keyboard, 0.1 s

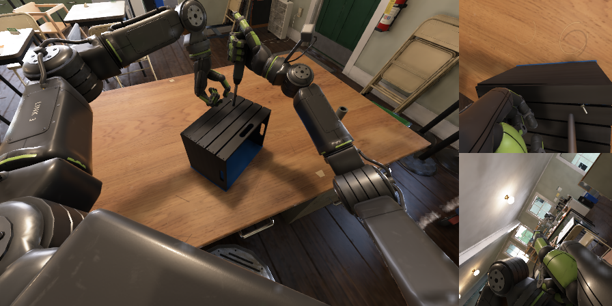R -25 182 487, -98 -18 -12, -10 -12 99, 0, tips 55 100 78, 22 33 64, 5 31 59, -11 29 57, -29 44 72. L -12 341 457, 77 60 -22, 64 -75 18, 2, tips 17 -35 106, 18 -60 108, 6 -44 74, -10 -40 66, -21 -39 59. Base. Camera 590, 0 81 59, 100 0 0

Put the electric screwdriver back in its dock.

L> x1
